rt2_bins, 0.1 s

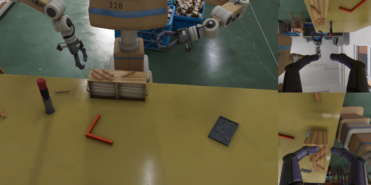R 326 -213 920, 3 30 -95, -100 9 0, 30, tips 0 -24 130, 0 23 130. L 402 129 1097, 0 -95 -31, 100 0 -1, 26, tips 0 22 130, 0 -21 131. Base. Camera 1407 21 1781, -71 3 -70, 2 100 1

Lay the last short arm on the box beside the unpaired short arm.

0 127 126 128 128 128 128 195 128 128 128 128 128 128 127 125 129 128 128 128 202 128 128 128 128 128 128 126 112 133
